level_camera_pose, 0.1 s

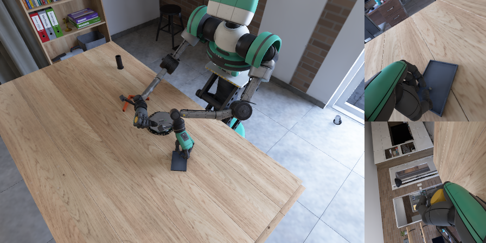R -159 789 699, 51 -64 -57, -27 51 -81, 0, tips 35 64 103, 20 38 68, 6 36 67, -9 33 63, -22 32 60. L 7 1004 647, -15 98 -14, -69 0 73, 0, tips 18 -37 104, 19 -58 106, 6 -44 72, -10 -40 64, -21 -39 57. Base. Camera 1774, 1 75 66, 100 -1 0
R460697425551436443473551419000t500500500i500500500m500500500r500500500l500500500 L502751412485598486431500573000t500500500i500500500m500500500r500500500l500500500 B500500500

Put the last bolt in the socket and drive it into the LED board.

R460697425551436442473551419000t499501499i501507490m500508493r498511490l501510490 L502753412485598486431500573000t499504502i499497502m500500503r500500502l500500502
